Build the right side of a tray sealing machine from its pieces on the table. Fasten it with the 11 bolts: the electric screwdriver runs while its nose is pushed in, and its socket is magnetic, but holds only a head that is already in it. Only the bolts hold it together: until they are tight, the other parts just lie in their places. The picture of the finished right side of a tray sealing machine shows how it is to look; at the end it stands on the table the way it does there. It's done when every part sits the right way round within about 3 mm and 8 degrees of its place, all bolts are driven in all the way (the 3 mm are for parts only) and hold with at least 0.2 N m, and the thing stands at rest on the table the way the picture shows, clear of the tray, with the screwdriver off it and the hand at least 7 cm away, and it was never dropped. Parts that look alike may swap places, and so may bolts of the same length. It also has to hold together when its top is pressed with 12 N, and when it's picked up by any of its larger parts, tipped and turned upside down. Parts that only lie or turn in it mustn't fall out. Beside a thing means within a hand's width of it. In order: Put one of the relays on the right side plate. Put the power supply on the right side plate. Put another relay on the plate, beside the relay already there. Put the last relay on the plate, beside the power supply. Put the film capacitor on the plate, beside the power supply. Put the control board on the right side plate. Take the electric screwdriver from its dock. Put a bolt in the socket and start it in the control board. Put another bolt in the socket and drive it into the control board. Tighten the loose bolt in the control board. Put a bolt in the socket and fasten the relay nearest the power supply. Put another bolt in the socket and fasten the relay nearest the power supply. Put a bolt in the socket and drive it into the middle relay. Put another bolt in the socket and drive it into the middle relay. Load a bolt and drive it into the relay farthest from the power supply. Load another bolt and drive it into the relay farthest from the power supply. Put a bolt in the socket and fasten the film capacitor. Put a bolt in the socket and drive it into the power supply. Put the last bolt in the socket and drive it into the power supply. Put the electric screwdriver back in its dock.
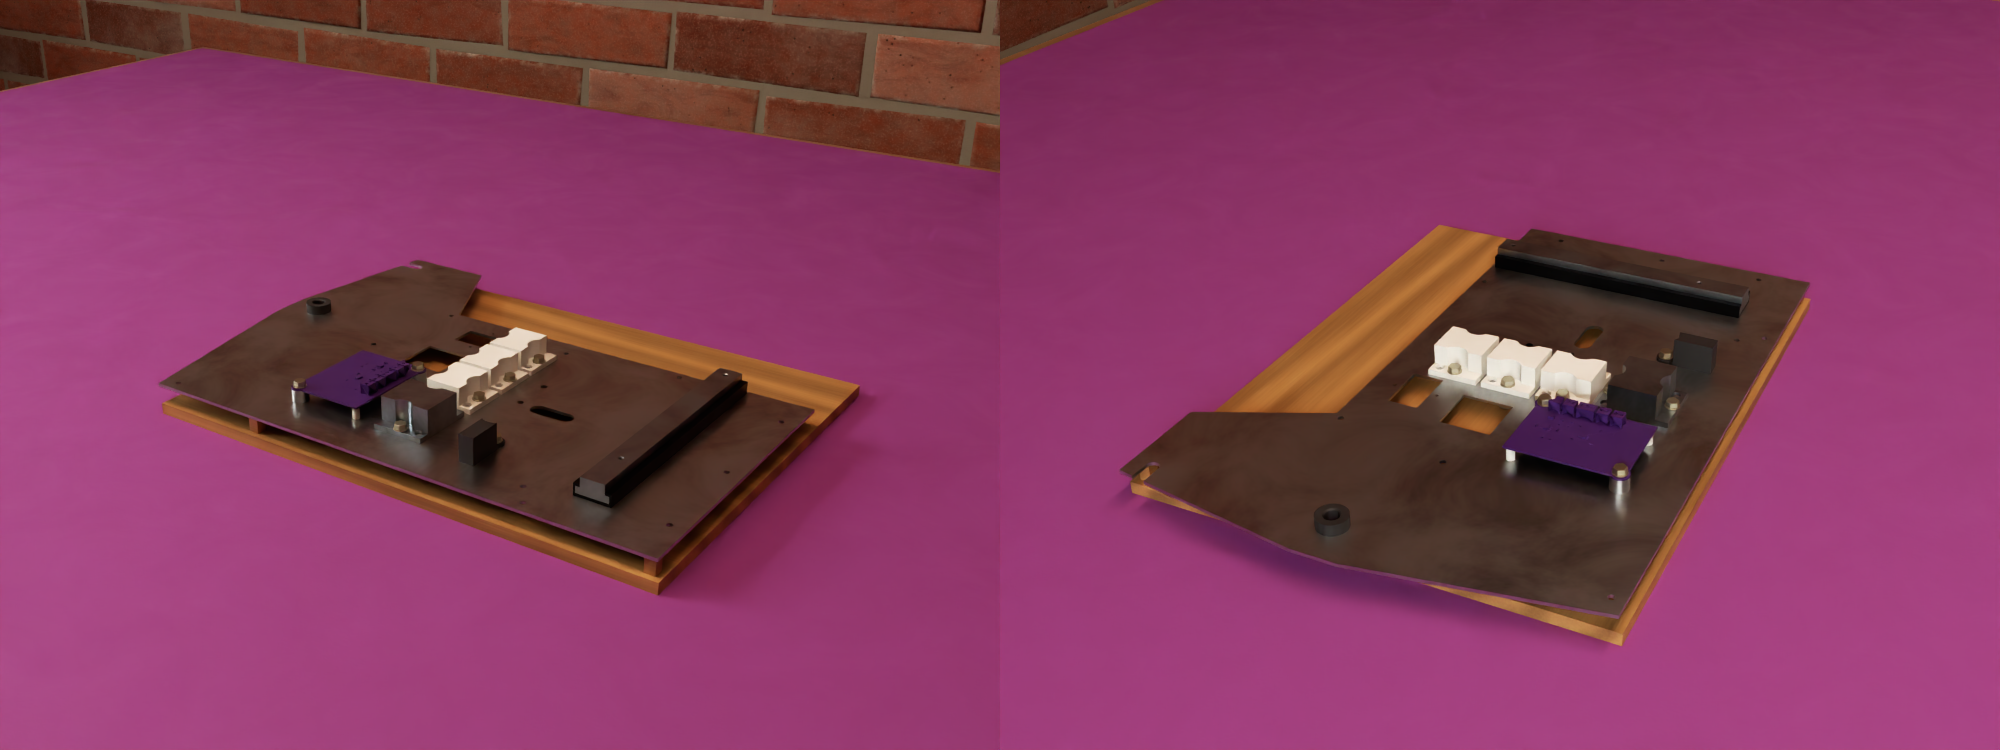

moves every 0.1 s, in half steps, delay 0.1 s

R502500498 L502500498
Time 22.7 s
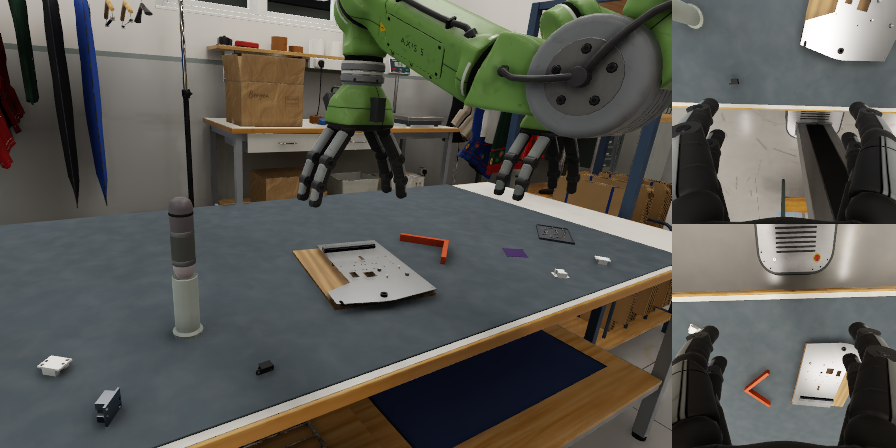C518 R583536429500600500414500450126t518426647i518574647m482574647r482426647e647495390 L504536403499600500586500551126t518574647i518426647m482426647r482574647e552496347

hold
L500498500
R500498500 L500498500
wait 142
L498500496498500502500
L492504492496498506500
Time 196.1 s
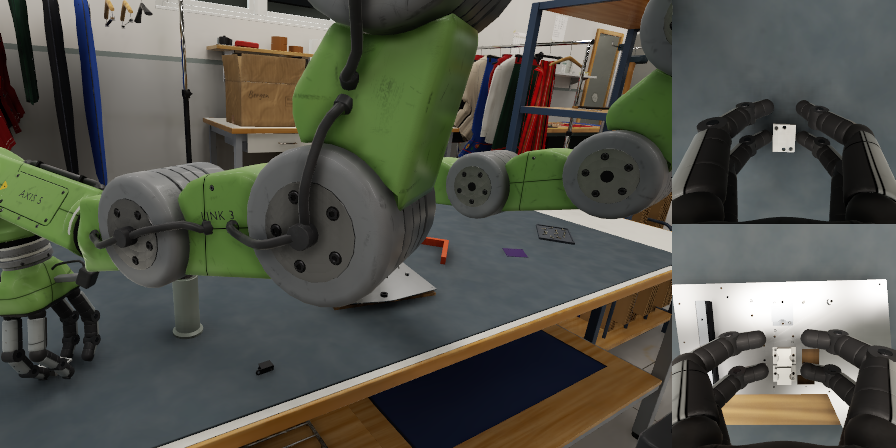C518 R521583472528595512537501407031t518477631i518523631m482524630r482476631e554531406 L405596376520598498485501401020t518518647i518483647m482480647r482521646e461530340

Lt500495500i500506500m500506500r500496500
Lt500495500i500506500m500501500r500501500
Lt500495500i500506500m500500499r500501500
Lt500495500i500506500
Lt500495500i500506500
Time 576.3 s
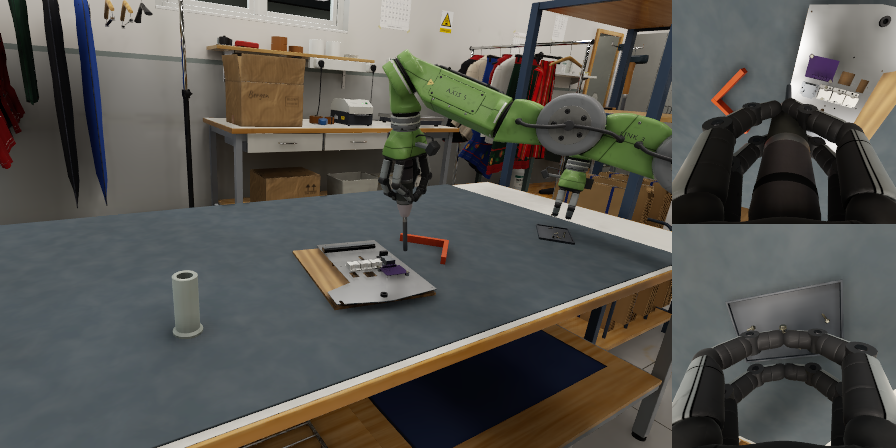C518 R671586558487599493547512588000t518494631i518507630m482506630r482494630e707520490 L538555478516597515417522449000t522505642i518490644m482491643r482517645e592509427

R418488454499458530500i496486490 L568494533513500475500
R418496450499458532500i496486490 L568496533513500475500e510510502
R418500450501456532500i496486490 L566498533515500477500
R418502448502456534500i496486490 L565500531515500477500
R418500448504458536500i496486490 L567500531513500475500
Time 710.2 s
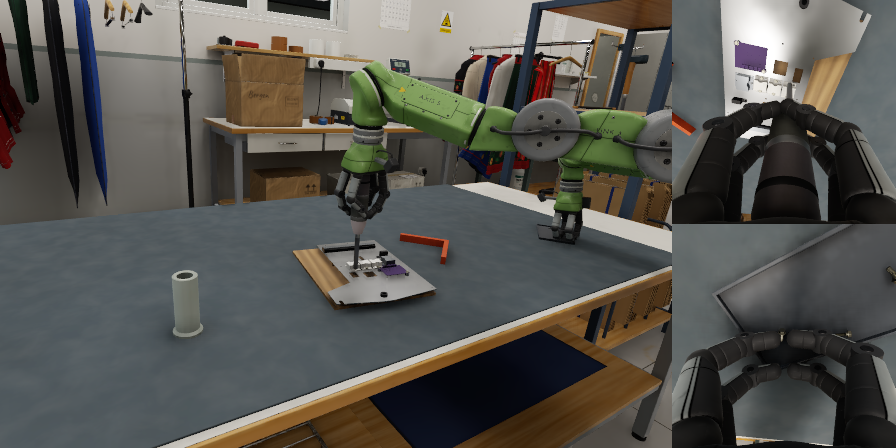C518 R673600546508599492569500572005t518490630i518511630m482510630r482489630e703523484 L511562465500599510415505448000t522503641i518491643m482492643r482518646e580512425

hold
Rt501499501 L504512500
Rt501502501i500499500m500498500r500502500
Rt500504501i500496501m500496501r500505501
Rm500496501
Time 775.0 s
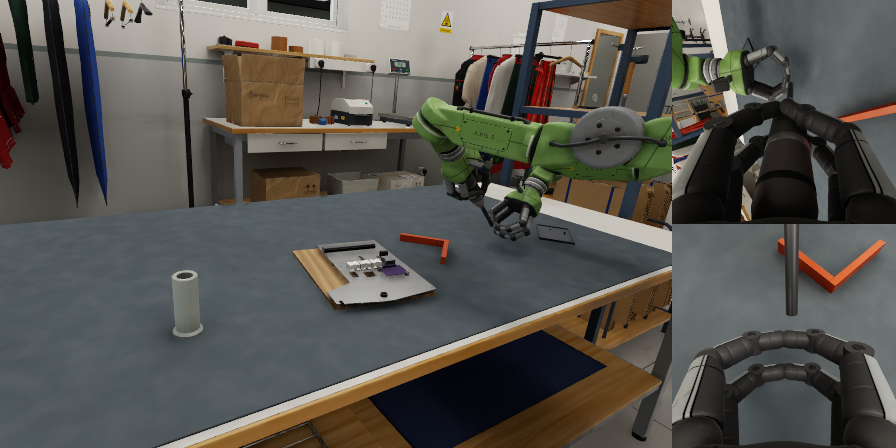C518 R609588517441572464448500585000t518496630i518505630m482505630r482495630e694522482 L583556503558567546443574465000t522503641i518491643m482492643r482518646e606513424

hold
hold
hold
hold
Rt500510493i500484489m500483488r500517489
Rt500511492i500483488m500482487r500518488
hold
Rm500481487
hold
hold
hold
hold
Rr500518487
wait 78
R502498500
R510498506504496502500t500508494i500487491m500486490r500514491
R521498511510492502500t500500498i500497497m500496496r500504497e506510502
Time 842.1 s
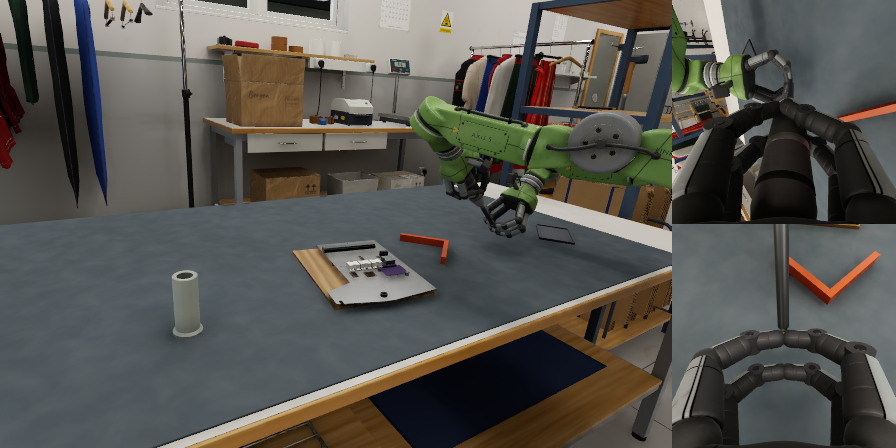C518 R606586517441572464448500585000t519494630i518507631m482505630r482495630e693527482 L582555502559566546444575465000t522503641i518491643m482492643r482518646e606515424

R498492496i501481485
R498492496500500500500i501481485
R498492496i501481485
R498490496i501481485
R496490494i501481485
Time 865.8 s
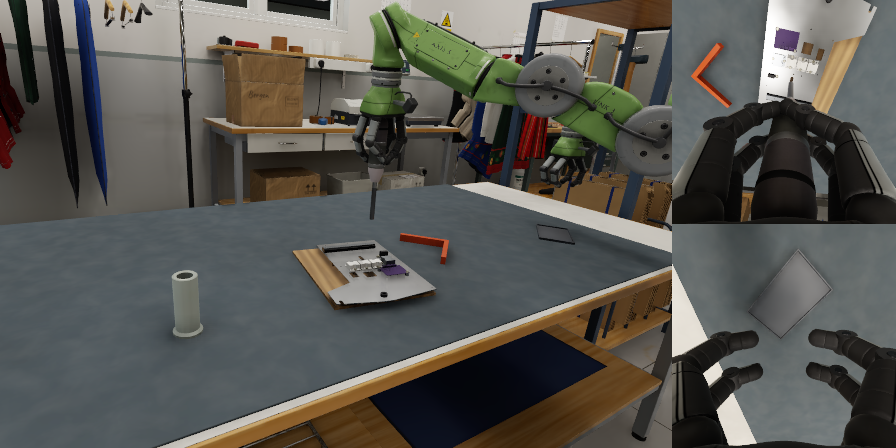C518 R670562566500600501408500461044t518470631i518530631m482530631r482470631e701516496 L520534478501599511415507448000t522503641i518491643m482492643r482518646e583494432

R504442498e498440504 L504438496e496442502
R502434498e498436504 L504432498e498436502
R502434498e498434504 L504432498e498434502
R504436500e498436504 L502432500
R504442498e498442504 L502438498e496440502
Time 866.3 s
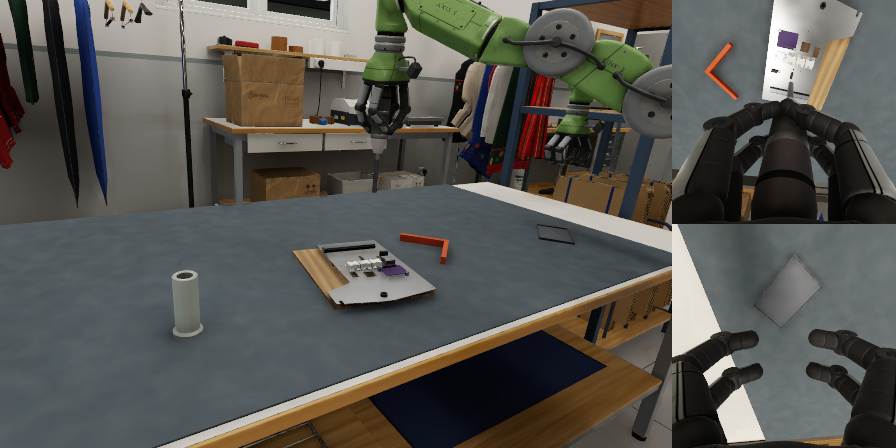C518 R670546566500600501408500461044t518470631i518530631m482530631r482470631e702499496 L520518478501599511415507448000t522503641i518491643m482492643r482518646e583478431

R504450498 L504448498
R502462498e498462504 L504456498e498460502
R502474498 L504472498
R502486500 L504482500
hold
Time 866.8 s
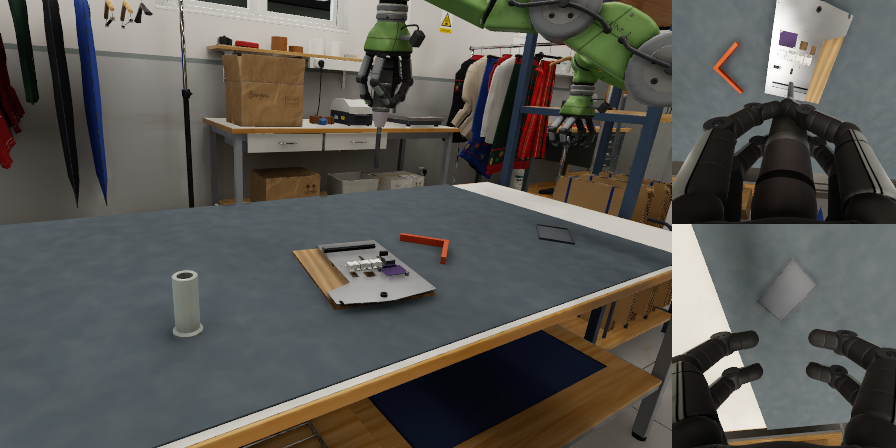C518 R670534566500600501408500461044t518470631i518530631m482530631r482470631e702487496 L519506478501599511415506448000t522503641i518491643m482492643r482518646e583466432

hold
hold
hold
hold
hold
L504496498 B500505500
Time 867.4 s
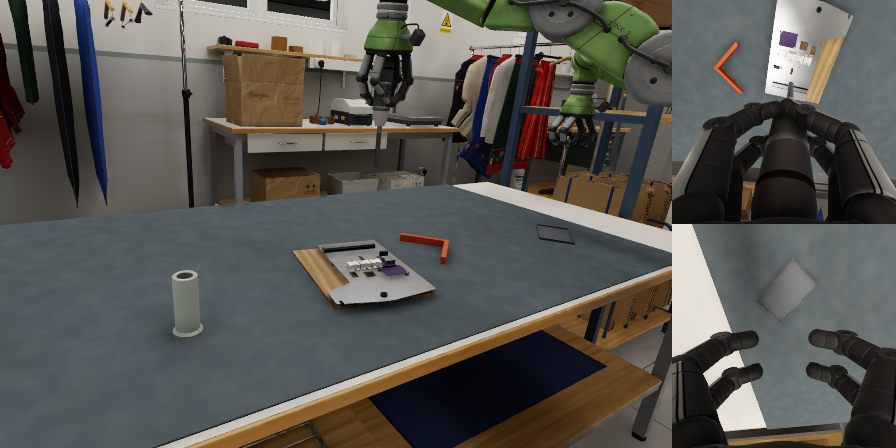C518 R670534566500600501408500461044t518470631i518530631m482530631r482470631e702487496 L520506478501599511415506448000t522503641i518491643m482492643r482518646e583466432

B500514500
B500524500
B500533500
B499542501
B499549501
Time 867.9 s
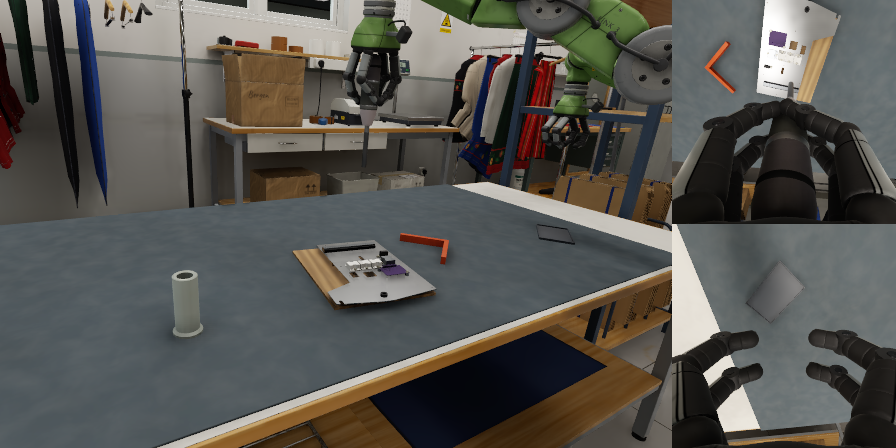C518 R661534560499600500408500461044t518470631i518530631m482530631r482470631e693487491 L511505473501599510415506448000t522503641i518491643m482492643r482518646e575466427

B500553501
B500556500
B499558501
B499557501
B500555501
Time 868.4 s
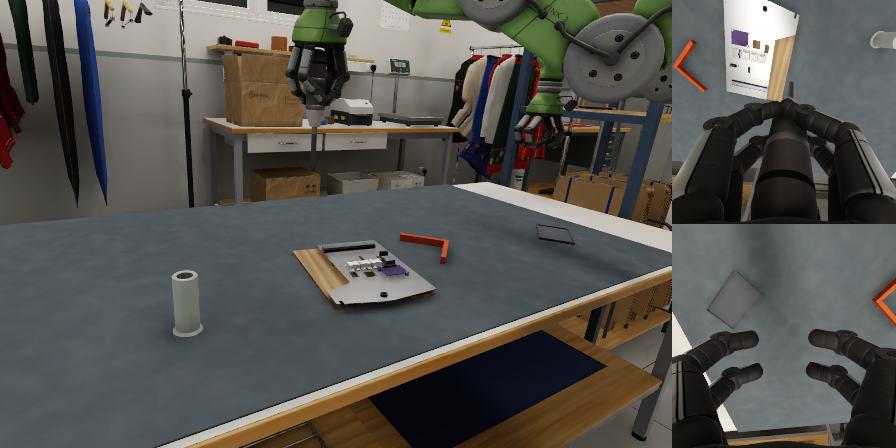C518 R634534544500600501408500461044t518470631i518530631m482530631r482470631e668487476 L484506456501599511415506448000t522503641i518491643m482492643r482518646e550466411

B500551500
B499545500
B499538501
B500530501
B500520500
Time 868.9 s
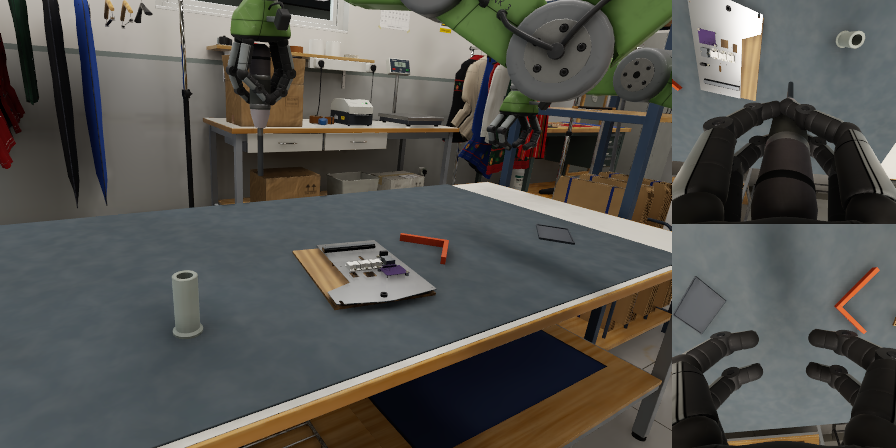C518 R612534531500600501408500460044t518470631i518530631m482530631r482470631e646487463 L462506442501599511415507448000t522503641i518491643m482492643r482518646e527466397

B500510500
hold
hold
hold
hold
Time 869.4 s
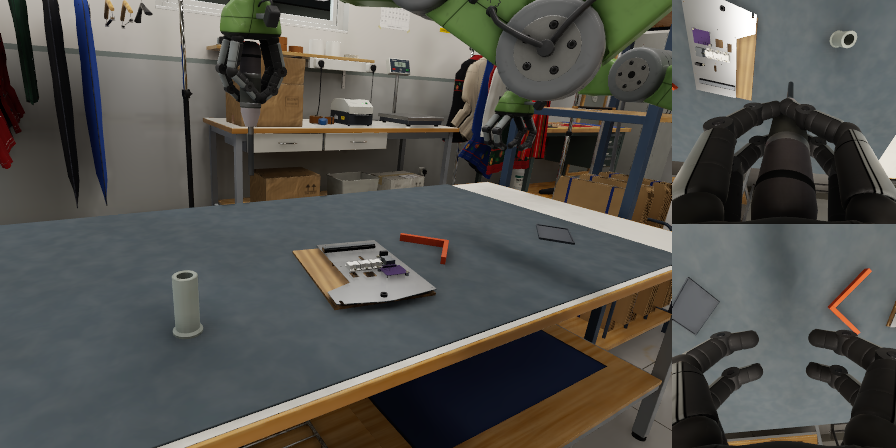C518 R609534529500600501408500460044t518470631i518530631m482530631r482470631e641487460 L459506441501599511415506448000t522503641i518491643m482492643r482518646e523466394

hold
hold
hold
hold
hold
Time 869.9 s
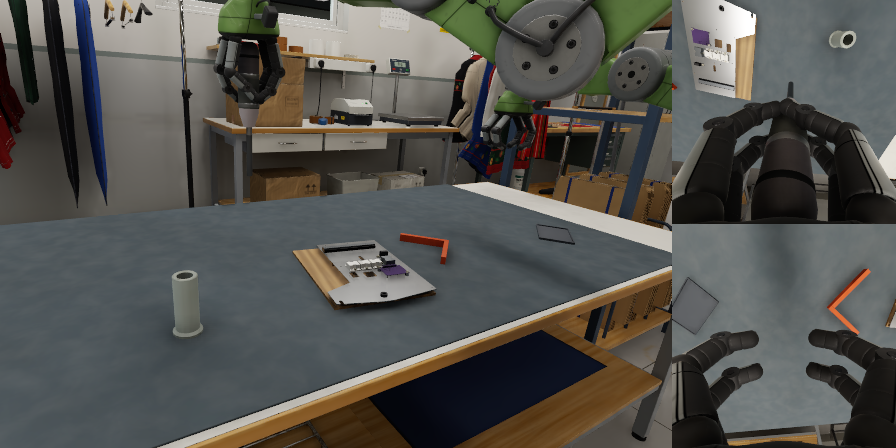C518 R608534529500600501408500460044t518470631i518530631m482530631r482470631e641487460 L459506440501599511415507448000t522503641i518491643m482492643r482518646e522466394

hold
hold
L502498496
L497504488
L491512478e490522494
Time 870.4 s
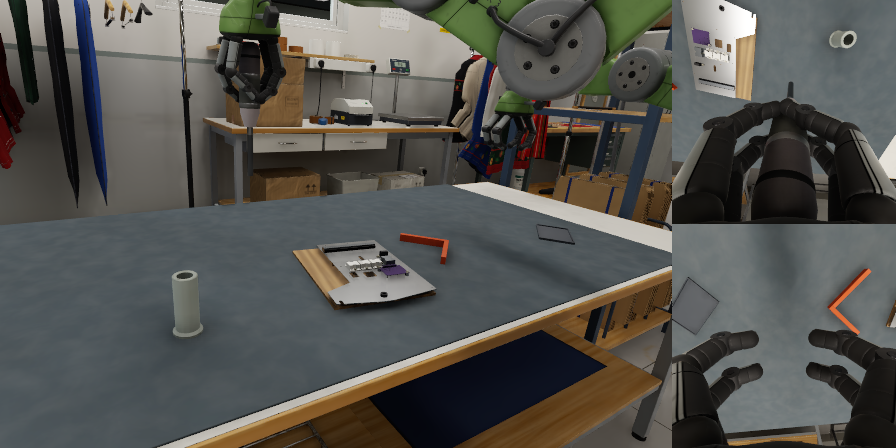C518 R609534529500600501408500460044t518470631i518530631m482530631r482470631e641487460 L459506440501599511415506448000t522503641i518491643m482492643r482518646e522466394

L482524461
L471536441
L463544426
L462554416
L462558416
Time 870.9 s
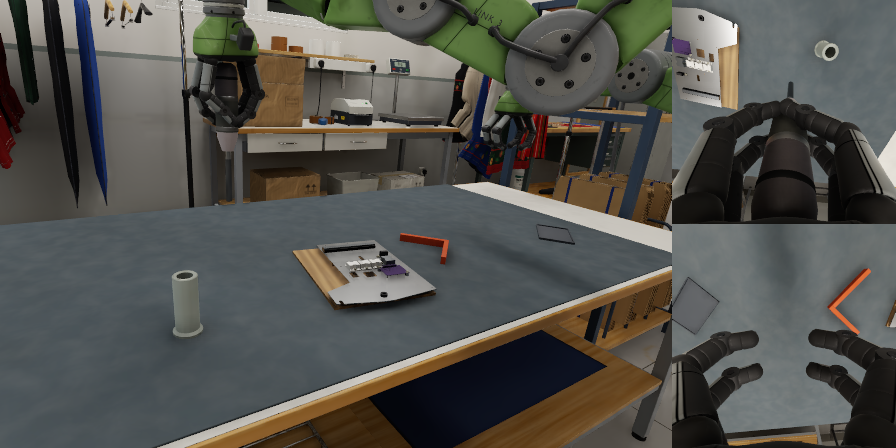C518 R609534529500600501408500460044t518470631i518530631m482530631r482470631e641488460 L451517426501599511415507448000t522503641i518491643m482492643r482518646e519474388

L460558420500500502500
L463554428
L467546437
L478532457
L489516474
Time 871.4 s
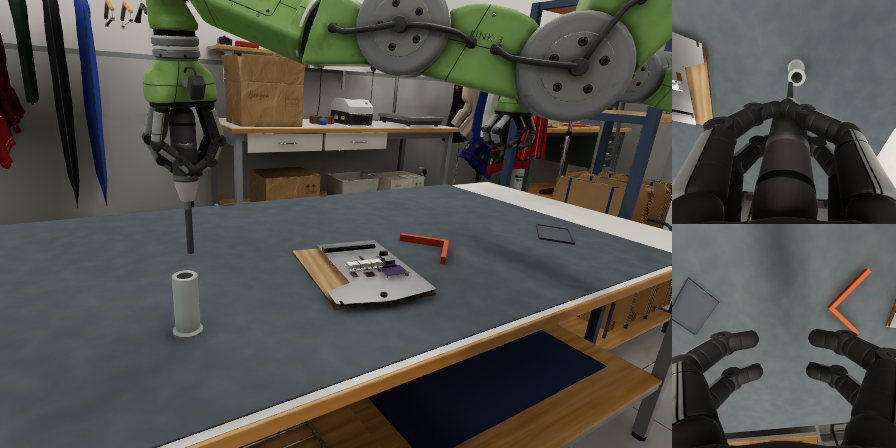C518 R609534529500600501408500460044t518470631i518530631m482530631r482470631e641488460 L440532406501599511415507448000t522503641i518491643m482492643r482518646e514484379

L500504490
L504496496
L504494500500500502500
hold
hold
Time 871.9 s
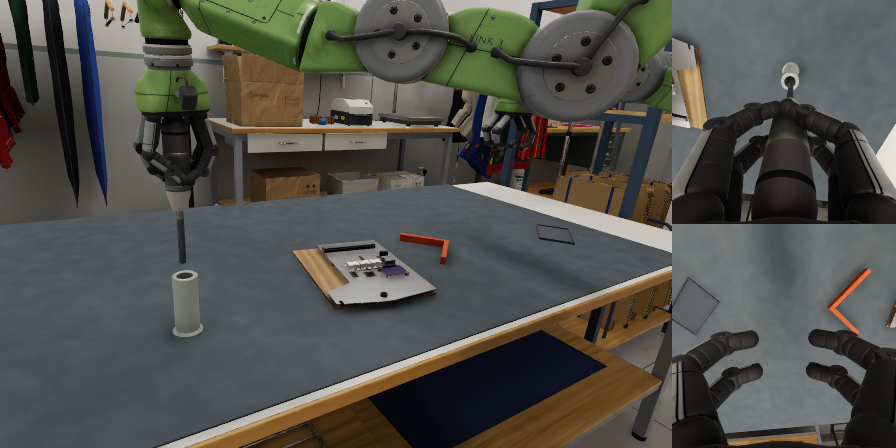C518 R609534529500600501408500460044t518470631i518530631m482530631r482470631e641488460 L439534404501599511415506448000t522503641i518491643m482492643r482518646e513486377

hold
L504494498
hold
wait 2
L504496500
L504500502
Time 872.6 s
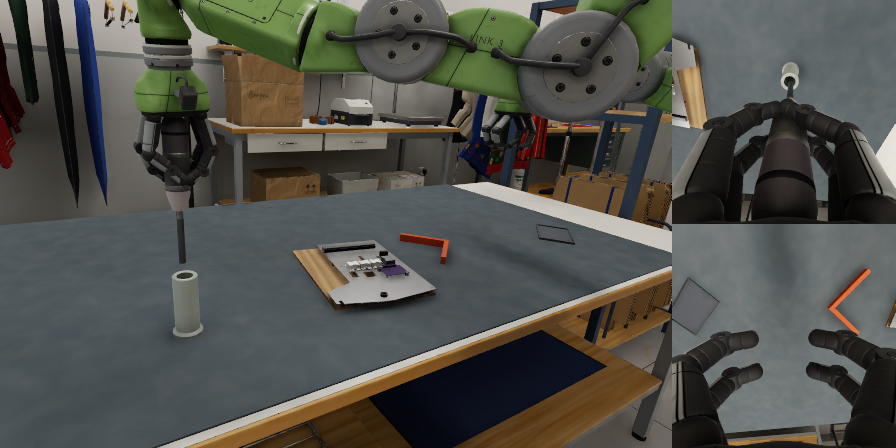C518 R609534529500600501408500460044t518470631i518530631m482530631r482470631e641488460 L439534404500599511415506448000t522503641i518491643m482492643r482518646e513486377

L504504504
L504510504
L504510506
L504508504
L504502502
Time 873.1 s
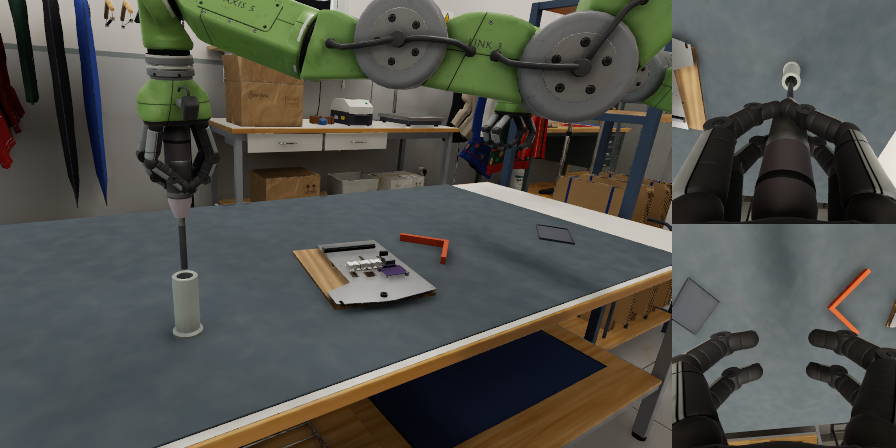C518 R609534529500600501408500460044t518470631i518530631m482530631r482470631e641488460 L439537405501599511415506448000t522503641i518491643m482492643r482518646e513487378

hold
hold
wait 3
R504504498 L504500498
R504516498 L504512498e498518502
R504532498 L504528500
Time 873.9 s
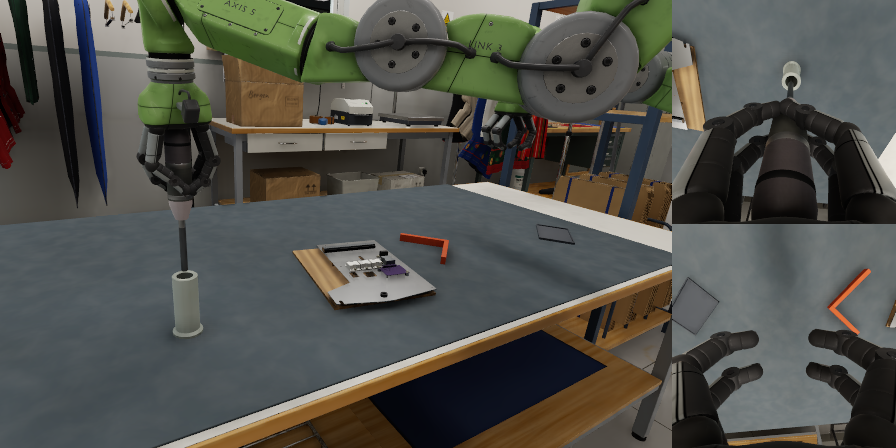C518 R609534529500600501408500460044t518470631i518530631m482530631r482470631e641488460 L439538406500599511415506448000t522503641i518491643m482492643r482518646e513488378

R502546500e498548504 L504542500e498546502
R502554500e496560504 L504548500e498558502
R504562498e498564504 L506558498e498564502
R504558500e498560502 L504556500e498560502
R504554500e498558504 L504552498e498556502
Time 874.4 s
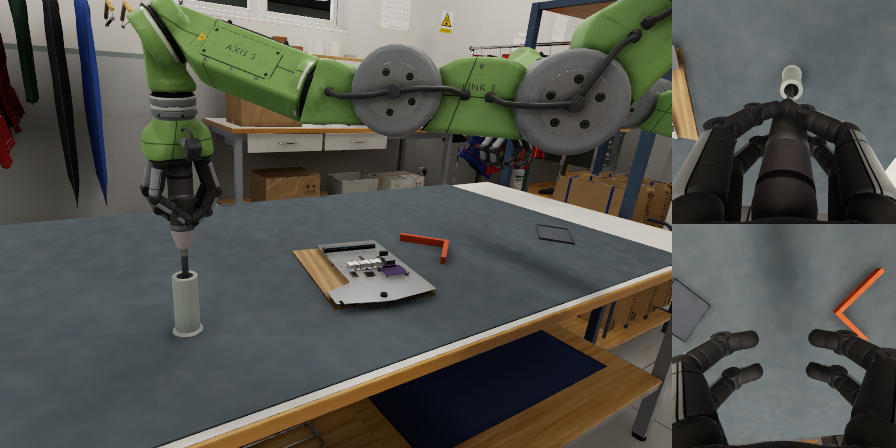C518 R609548529500600500408500460044t518470631i518530631m482530631r482470631e641501460 L439552406501599511415506448000t522503641i518491643m482492643r482518646e513502378

R504548498 L504542498e498548502
R504536498 L504530498
R504520498 L504516500
hold
hold
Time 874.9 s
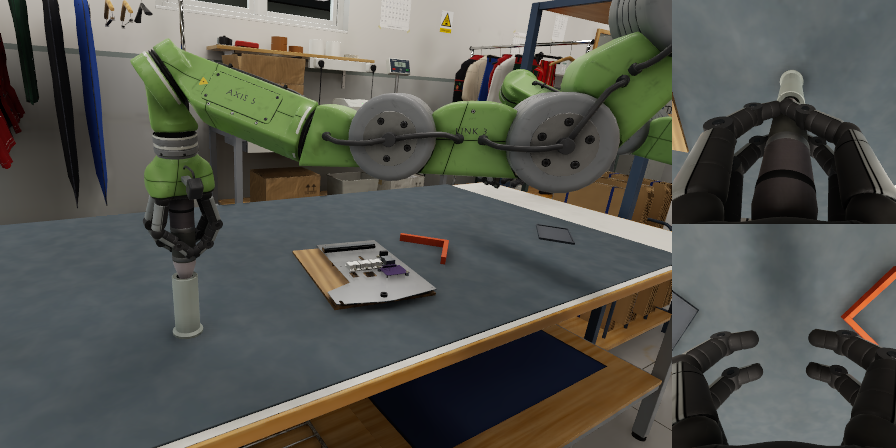C518 R609559529500600501408500460044t518470631i518530631m482530631r482470631e641512460 L439563406501599511415506448000t522502641i518491643m482492643r482518646e514512378

hold
hold
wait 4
L502498498
L504500498t497494497
L504502500t497499499i500515493m500513493r500476489
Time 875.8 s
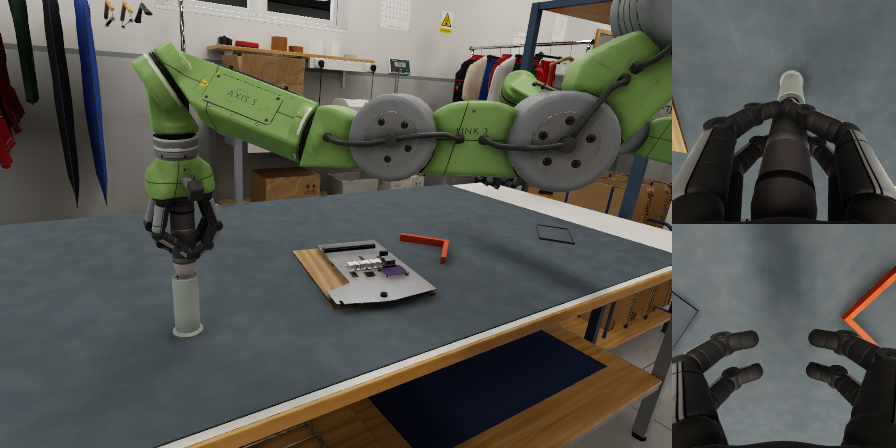C518 R609559529500600501408500460044t518470631i518530631m482530631r482470631e641512460 L439563405500599511415506448000t522503641i518491643m482492643r482518646e513513378

Lt497517504i500493501m500491501r500498498
Lt498537506i500468504m500467504r500522501
Lt498539507i500461504m500461504r500529501
Lt498543503i500469502m500469502r500527499
Lt498518499i500485499m500485499r500514499
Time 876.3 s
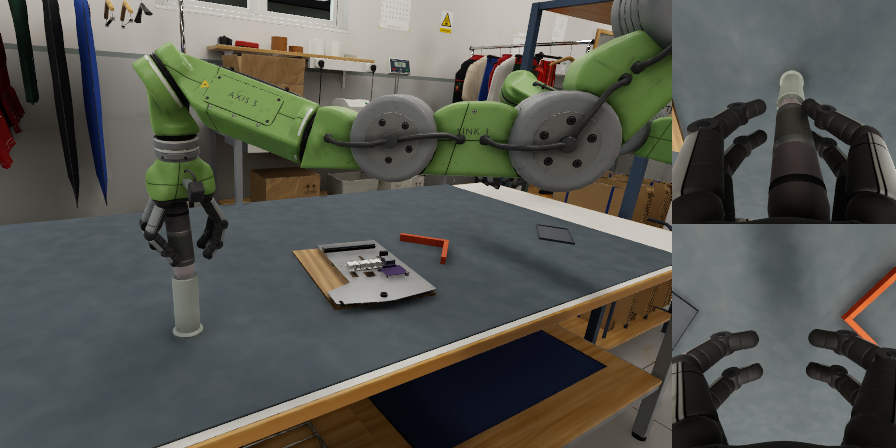C518 R609559529500600501408500460044t518470631i518530631m482530631r482470631e641512460 L440564406500599511415506448050t520533647i518467647m482466647r482536647e514513378

Lt499505499m500495499r500504499
Lt499497500r500499500
hold
hold
L502496498498500500500
L502494498494500500500
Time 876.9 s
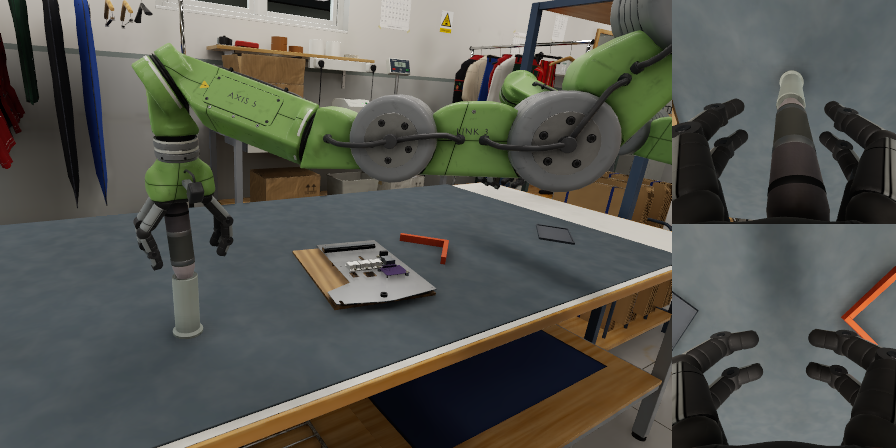C518 R609559529500600501408500460044t518470631i518530631m482530631r482470631e641512460 L439564406500599511415506448080t518548646i518452646m482452647r482548647e514513378

L504492492490500500500
L507490484486500501500
L513490473488500501500
L520492463490500500500
L526494453492500500500
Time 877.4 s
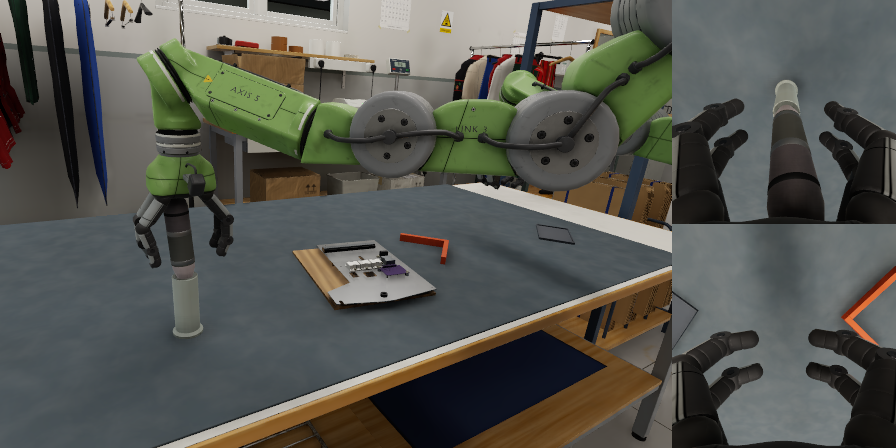C518 R609559529500600501408500460044t518470631i518530631m482530631r482470631e641512460 L440562402500600502415501447080t518548646i518452646m482452647r482548647e514512379

L530494449
L530496453
L528496459
R502500500 L521496471
L513498479
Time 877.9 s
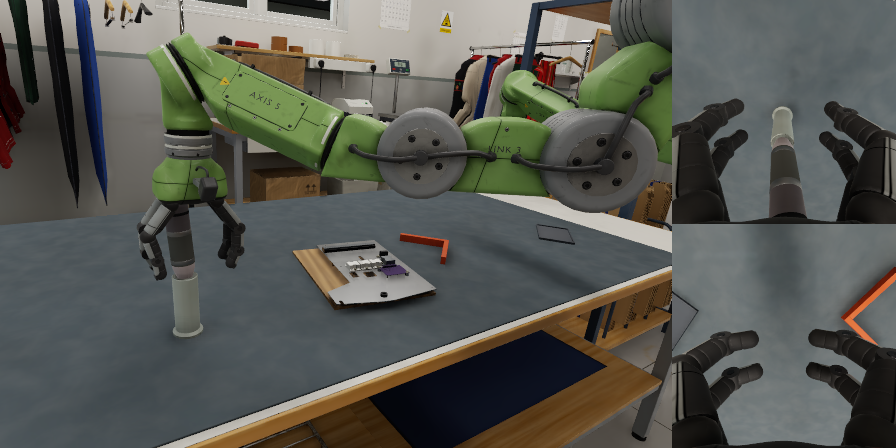C518 R609559529500600501408500460044t518470631i518530631m482530631r482470631e641512460 L447562390500600499415499447080t518548646i518452646m482452647r482548647e521517373

L510500490
hold
hold
hold
hold
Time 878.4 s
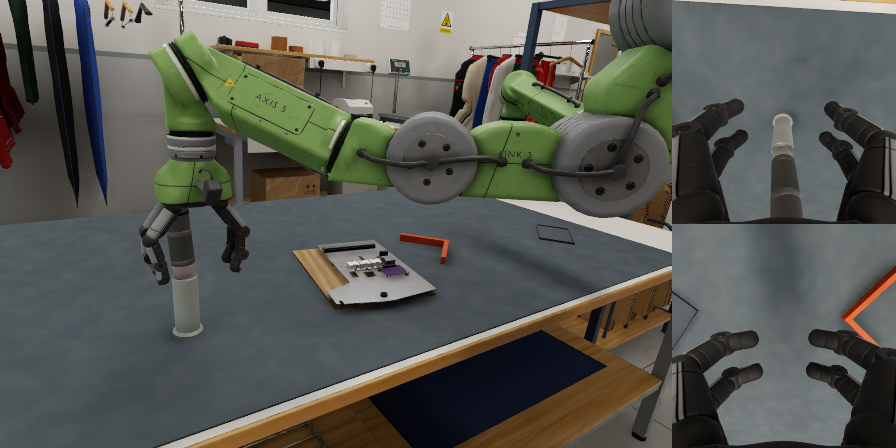C518 R609559529500600501408500460044t518470631i518530631m482530631r482470631e641512460 L449562387500600499415499447080t518548646i518452646m482452647r482548647e523517372

hold
hold
hold
hold
hold
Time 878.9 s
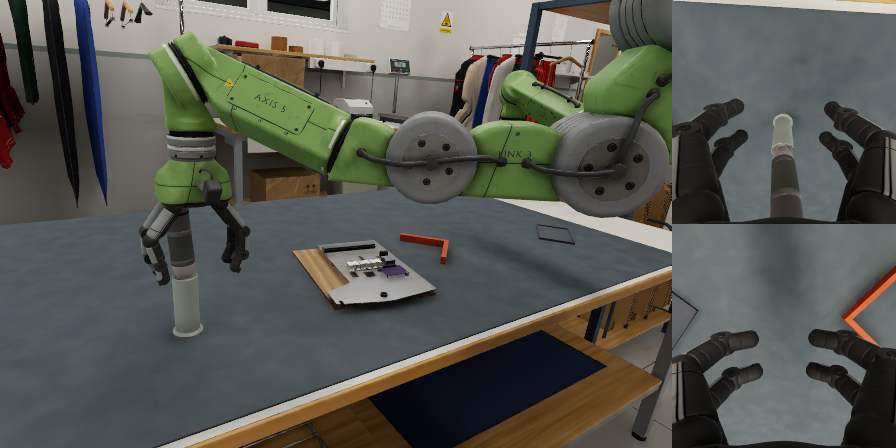C518 R609559529500600501408500460044t518470631i518530631m482530631r482470631e641512460 L449562387500600499415500447080t518548646i518452646m482452647r482548647e523517372

done
